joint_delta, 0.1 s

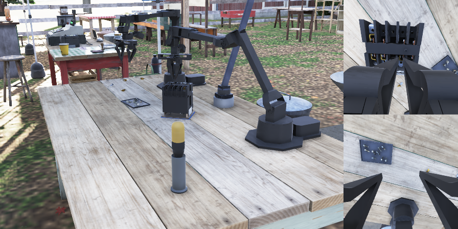R joints 20 -3 96 -1 85 0, 388 -350 211, 4 0 -100, 35 -94 1, 66. L joints 67 33 51 -3 98 117, 265 7 175, 4 5 -100, 76 -64 0, 7. Camera 897 1484 525, -36 -88 -31, -92 39 -2

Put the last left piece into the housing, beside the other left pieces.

R488502513500484500492 L497495500502502488504
